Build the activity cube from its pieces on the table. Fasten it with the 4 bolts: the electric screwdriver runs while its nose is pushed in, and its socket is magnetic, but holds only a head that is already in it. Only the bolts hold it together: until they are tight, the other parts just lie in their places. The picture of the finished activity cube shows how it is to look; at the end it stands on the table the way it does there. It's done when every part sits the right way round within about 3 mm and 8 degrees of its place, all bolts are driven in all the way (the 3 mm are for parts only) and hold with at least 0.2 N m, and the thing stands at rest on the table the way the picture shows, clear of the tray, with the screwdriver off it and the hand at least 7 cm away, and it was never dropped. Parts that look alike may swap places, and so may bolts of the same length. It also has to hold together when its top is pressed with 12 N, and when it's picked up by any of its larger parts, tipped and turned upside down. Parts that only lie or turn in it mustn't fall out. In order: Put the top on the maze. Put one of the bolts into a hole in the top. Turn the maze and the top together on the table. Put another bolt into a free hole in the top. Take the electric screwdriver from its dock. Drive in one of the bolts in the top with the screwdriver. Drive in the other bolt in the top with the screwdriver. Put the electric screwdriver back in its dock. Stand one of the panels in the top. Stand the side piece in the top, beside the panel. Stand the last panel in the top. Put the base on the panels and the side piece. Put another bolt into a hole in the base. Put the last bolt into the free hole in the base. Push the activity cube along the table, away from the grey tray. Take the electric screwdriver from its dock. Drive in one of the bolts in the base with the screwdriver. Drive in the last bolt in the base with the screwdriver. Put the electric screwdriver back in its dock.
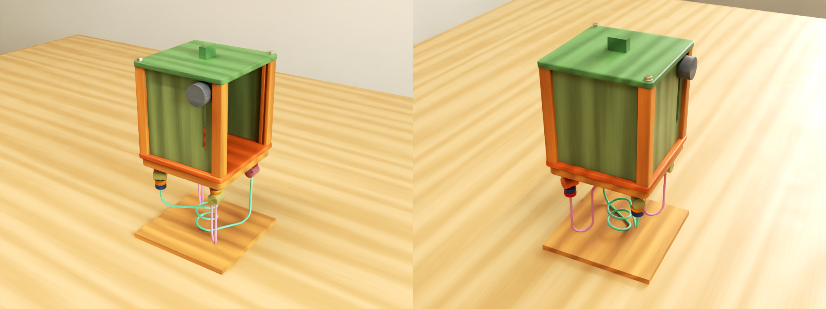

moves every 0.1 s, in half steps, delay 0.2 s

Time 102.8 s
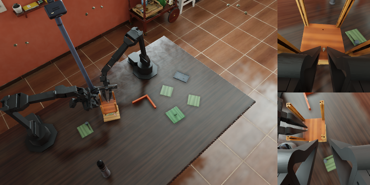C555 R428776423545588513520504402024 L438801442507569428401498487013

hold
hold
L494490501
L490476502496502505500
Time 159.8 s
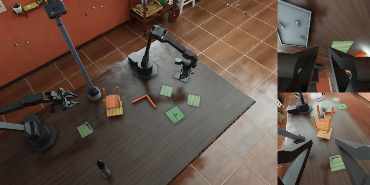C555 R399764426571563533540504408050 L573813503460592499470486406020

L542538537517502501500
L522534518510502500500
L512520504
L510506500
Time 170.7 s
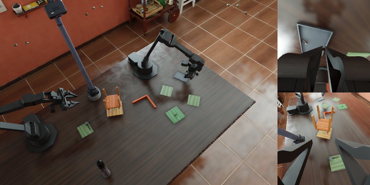C555 R399764426571562533540504408050 L582820508458590515461497408006

L457470409470544496500
L453468411468544495500
L451468411468544498500
L445466412468544498500
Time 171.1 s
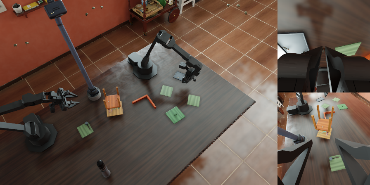C555 R399764426571562533540504408050 L575818493461591511438483424006

L442468415468544498500
L438468417468544498500
L434468419467544499500
L430468421467544499500
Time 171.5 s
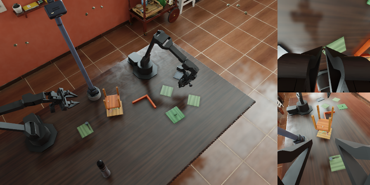C555 R399764426571562533540504408050 L567816481462592507424473441006

R502486501501500496500 L427466421467544499500
L425466424467544499500
L423464430467544499500
L421464436467544499500
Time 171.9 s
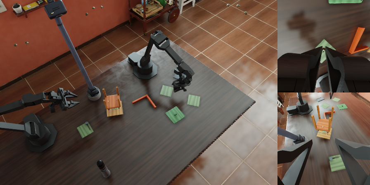C555 R399764426571562533540504408050 L555814468461592502412463470006

L418462439466544501500
L416462442468544502500
L411460444468544502500
L408460449468544502500
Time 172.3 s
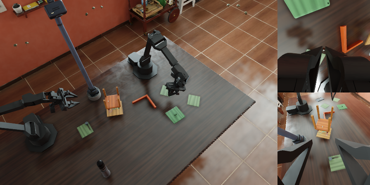C555 R399764426571563533540503408050 L543811459459591497409459498006

L405460452465544502500
L404460456466542504500
L403460461466542504500
L401458467466542504500
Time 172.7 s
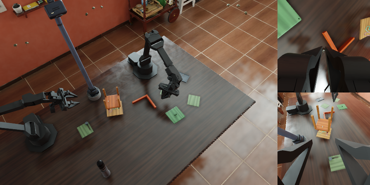C555 R399764426571563533540503408050 L531808452456590494412458523006

L400456471466544504500
L399456475465542505500
L398454480465542505500
L397454481464542507500
